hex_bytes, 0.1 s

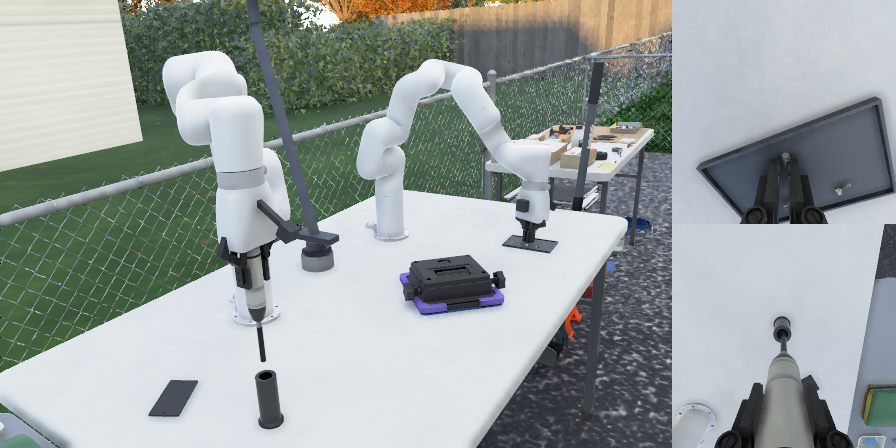R -168 371 872, 0 100 -3, -60 -2 -80, 34. L 573 648 1676, -8 100 -4, 52 0 -86, 8. Camera 677, -2 32 95, 100 7 0

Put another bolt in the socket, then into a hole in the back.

8077F97F7800800800FFF8007FF800800800800E6B
